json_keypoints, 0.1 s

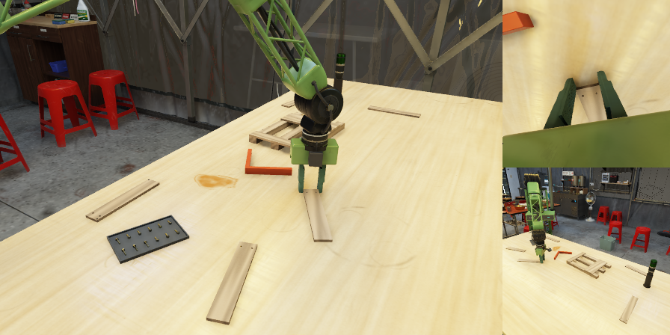R 991 130 1, -1 0 -100, 97 -24 -1, 38. Base. Camera 644 -669 506, 21 87 -45, 97 -23 0
{"arm": {"points": [991.7, 129.6, 120.6, 962.9, 136.4, 0.8, 1019.1, 122.8, 0.4]}, "base": [0.0, 0.0, 0.000]}

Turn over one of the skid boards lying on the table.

{"arm": {"points": [991.8, 129.7, 120.6, 955.6, 138.1, 0.8, 1026.3, 121.0, 0.3]}}
